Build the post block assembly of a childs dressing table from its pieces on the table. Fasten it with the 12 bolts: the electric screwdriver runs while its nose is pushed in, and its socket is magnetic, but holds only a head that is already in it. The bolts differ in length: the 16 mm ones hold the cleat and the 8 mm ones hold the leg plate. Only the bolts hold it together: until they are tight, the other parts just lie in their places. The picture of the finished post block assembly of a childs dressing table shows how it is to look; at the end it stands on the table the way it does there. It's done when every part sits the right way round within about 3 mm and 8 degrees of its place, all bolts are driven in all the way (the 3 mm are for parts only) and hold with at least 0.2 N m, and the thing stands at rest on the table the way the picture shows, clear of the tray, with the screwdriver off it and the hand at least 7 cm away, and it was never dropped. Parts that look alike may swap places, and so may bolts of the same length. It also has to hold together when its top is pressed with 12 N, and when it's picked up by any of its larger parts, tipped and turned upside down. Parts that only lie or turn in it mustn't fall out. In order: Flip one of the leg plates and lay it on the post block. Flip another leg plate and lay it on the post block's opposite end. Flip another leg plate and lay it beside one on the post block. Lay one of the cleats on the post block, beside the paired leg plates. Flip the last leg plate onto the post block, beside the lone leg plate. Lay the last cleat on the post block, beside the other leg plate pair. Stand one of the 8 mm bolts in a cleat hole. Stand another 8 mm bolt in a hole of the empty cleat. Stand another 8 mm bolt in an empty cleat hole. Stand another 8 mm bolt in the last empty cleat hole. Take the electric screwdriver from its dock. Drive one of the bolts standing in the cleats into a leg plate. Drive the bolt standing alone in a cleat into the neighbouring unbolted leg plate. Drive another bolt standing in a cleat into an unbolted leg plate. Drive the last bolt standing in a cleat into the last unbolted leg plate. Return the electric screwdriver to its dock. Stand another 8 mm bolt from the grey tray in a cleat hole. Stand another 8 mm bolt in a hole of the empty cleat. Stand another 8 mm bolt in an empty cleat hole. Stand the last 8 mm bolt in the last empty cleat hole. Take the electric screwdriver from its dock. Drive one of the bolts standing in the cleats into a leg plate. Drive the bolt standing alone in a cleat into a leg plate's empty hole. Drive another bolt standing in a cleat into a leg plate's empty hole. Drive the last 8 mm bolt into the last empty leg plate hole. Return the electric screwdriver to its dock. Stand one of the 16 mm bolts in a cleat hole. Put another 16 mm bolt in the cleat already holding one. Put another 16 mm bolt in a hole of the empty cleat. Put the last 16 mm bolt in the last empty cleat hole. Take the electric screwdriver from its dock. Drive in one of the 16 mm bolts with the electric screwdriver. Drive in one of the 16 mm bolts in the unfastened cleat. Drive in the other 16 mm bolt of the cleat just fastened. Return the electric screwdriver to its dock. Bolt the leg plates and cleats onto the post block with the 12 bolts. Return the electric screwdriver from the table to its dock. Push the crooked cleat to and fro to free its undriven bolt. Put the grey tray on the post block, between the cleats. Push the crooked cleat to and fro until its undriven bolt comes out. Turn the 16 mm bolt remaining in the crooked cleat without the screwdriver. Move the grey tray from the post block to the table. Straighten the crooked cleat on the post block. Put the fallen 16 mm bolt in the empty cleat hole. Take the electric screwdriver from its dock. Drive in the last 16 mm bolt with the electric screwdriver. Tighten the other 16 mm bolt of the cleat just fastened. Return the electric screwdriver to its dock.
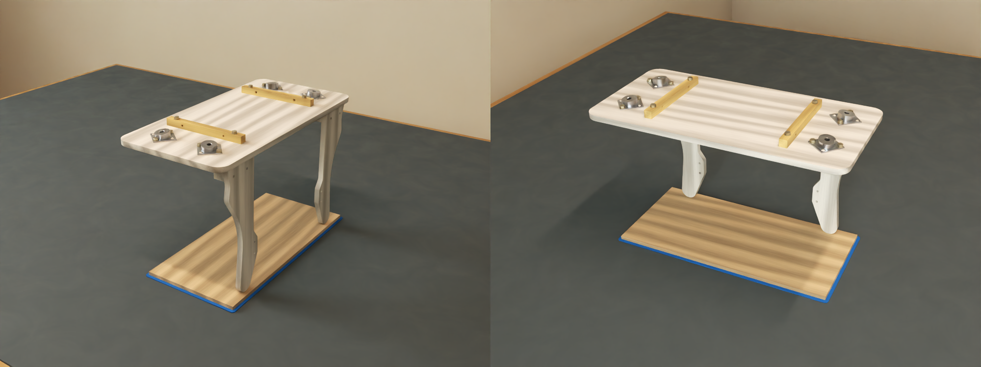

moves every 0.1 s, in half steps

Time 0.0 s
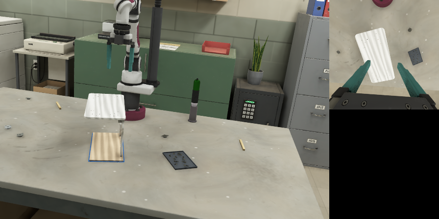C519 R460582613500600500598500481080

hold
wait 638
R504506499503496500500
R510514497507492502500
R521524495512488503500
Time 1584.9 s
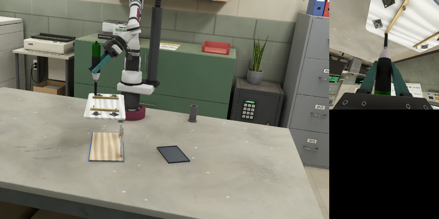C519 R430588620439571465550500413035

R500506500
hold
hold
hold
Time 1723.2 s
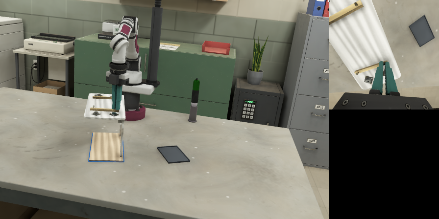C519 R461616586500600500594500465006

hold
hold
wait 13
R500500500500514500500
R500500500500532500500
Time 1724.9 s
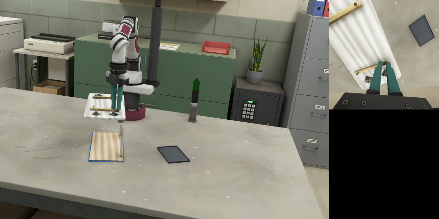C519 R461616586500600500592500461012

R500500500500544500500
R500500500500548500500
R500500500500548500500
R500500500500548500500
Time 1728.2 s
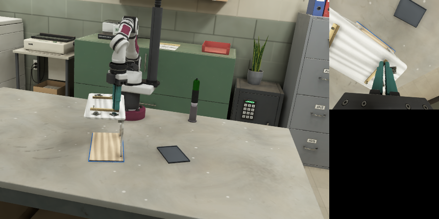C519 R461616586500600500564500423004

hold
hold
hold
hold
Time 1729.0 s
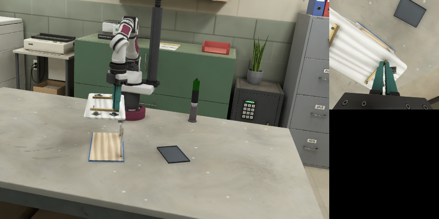C519 R461616586500600500564500423004

R500500500500498500500
R500500500500488500500
R500500500500480500500
R500500500500478500500
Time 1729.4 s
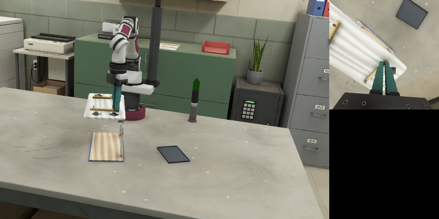C519 R461616586500600500568500426004

R500500500500478500500
R501500502500478500500
R501500502500478500500
R500500500500478500500
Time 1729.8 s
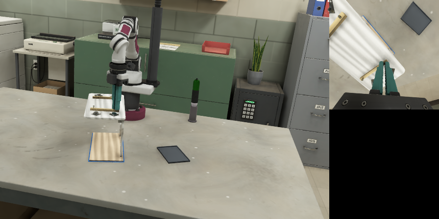C519 R461616586500600499580500439005

R500500500500476500500
R500500500500476500500
R500500500500478500500
R500500500500478500500
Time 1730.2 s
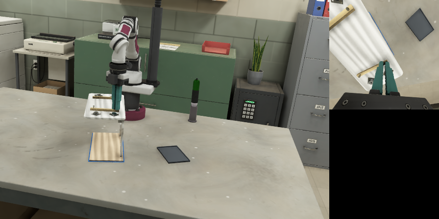C519 R461616586500600499588500453005

R500500500500476500500
R500500500500476500500
R500500500500478500500
R500500500500478500500
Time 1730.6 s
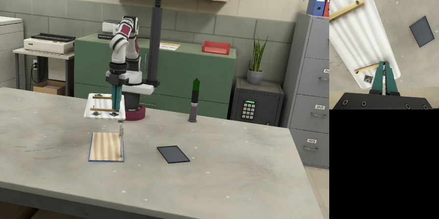C519 R461616586500600499594500467005

R500500500501478502500
R500500500501478502500
R500500500500478500500
R500500500500478500500
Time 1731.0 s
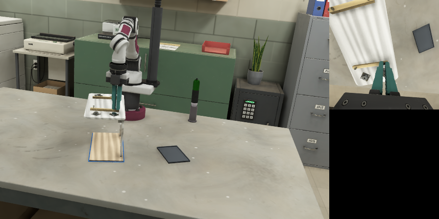C519 R461616586500600500599500485005

R500500500500478500500
R500500500500506500500
hold
hold
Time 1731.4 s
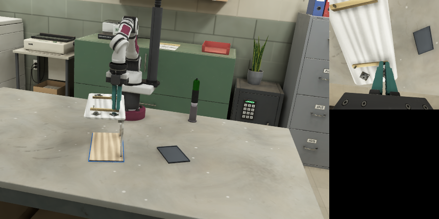C519 R461616586500600500599500486005

hold
hold
R500500500500500500514
R500500500500500500507
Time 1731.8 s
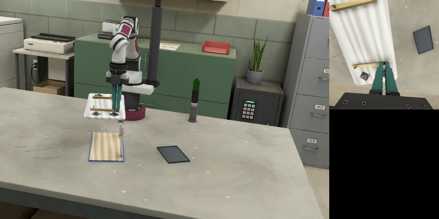C519 R461616586500600500599500486005

hold
hold
hold
hold
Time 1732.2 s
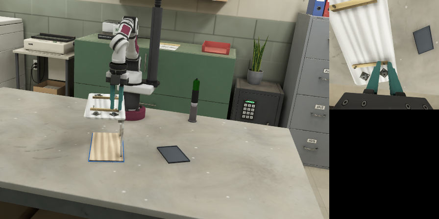C519 R461616586500600500599500486019

hold
hold
hold
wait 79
R500496500
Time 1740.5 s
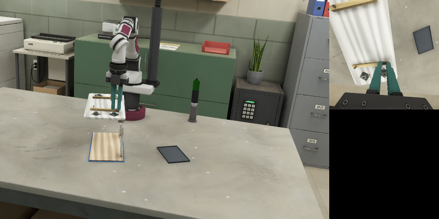C519 R461616586500600500599500486012

R500490500500500500507
R499482498500498500500
R494476499500492500500
R491480502500482500500
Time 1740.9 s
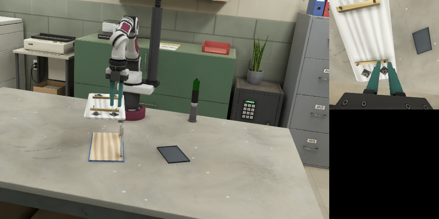C519 R461612586500600500599500488019

R488490501500472500500
R484496499500466500500
R482500499500464500500
R482500499500462500500
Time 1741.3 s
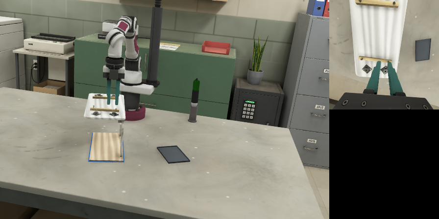C519 R458611585500600500599500511019

R483500498500460500500
R484500499501462502500
R484500499501462502500
R483500500498462501500
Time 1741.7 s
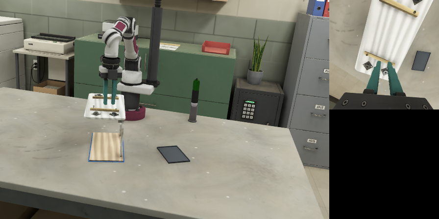C519 R454611585500600501591500542019

R482500499498462501500
R484500499500462500500
R484500499500462500500
R482500499500462500500
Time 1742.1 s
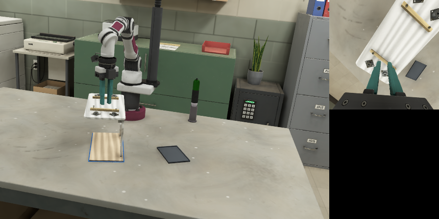C519 R451611585500600500576500566019

R482500499500460500500
R482500499501462502500
R483500500501462502500
R483498500500462500500
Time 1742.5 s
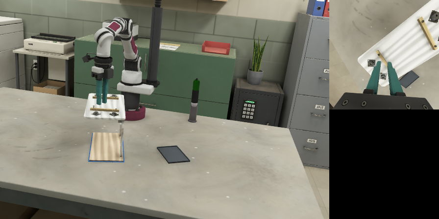C519 R447611585500600501557499582019

R482500499498462501500
R482500499498462501500
R483500498500462500500
R483500498500462500500
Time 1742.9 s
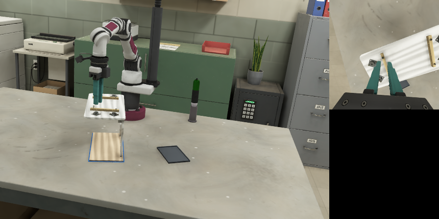C519 R443611584500600501529499596019

R482502499500462500500
R483500500500462500500
R484500499500462500500
R487504500498468501500
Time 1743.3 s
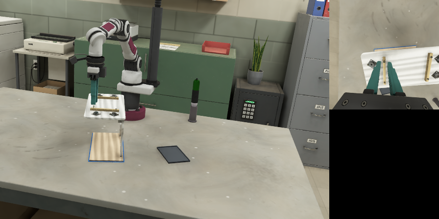C519 R440611584500600501504499600019

R487510500498478501500
R493512500500488500500
R497512500500494500500
R500508500
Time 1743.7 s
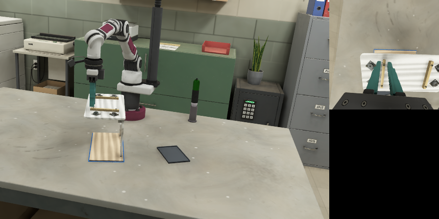C519 R438613584499600501493499600019

hold
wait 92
R500500500500500500497
R500502500
R500506500
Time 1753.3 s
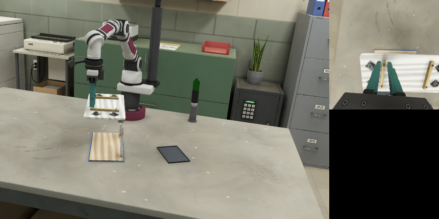C519 R438614584499600500493500600016

R497510500500500500507
R497514500
R498514501
R500512500
